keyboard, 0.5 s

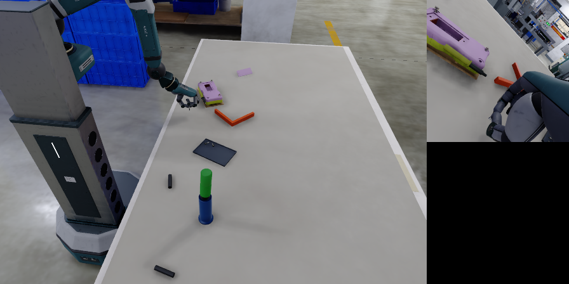R -108 751 1086, 5 100 0, 100 -5 4, 0, tips 17 38 106, 19 52 108, 7 43 68. Base. Camera 1551, 0 66 75, 100 0 0

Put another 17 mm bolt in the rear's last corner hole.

> d46 r19 w51 q5 j2 thumb 0 -1 0 index 0 1 1 middle 0 0 2
